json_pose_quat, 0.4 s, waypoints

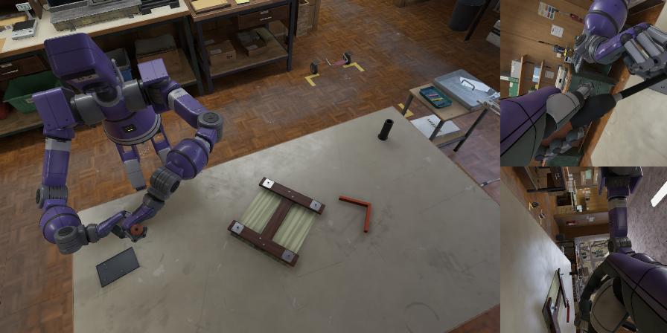R 546 -35 178, 40 71 -58, -67 66 34, 0, tips 19 40 106, 20 53 108, 6 44 64, -10 42 57. L 666 -20 279, 61 -18 -77, 9 98 -16, 0, tips 65 -96 79, 21 -29 72, 5 -26 64, -11 -25 58. Base. Camera 1136 202 1119, -58 19 -79, 37 93 -5
{"right": {"position": [0.546, -0.035, 0.178], "rotation": [0.339, -0.271, 0.846, 0.311], "gripper": 0.000, "thumb": [0.019, 0.040, 0.106], "index": [0.020, 0.053, 0.108], "middle": [0.006, 0.044, 0.064], "ring": [-0.010, 0.042, 0.057]}, "left": {"position": [0.666, -0.020, 0.279], "rotation": [0.323, 0.019, 0.942, -0.091], "gripper": 0.000, "thumb": [0.065, -0.096, 0.079], "index": [0.021, -0.029, 0.072], "middle": [0.005, -0.026, 0.064], "ring": [-0.011, -0.025, 0.058]}, "base": [0.000, 0.000, 0.000]}

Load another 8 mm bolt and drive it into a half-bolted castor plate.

{"right": {"position": [0.546, -0.035, 0.179], "rotation": [0.358, -0.235, 0.869, 0.249], "thumb": [0.018, 0.043, 0.105], "index": [0.019, 0.050, 0.106], "middle": [0.006, 0.045, 0.064]}, "left": {"position": [0.665, -0.013, 0.279], "rotation": [0.311, -0.028, 0.949, -0.031], "thumb": [0.064, -0.096, 0.080], "index": [0.021, -0.030, 0.069], "middle": [0.006, -0.029, 0.061], "ring": [-0.012, -0.027, 0.053]}}
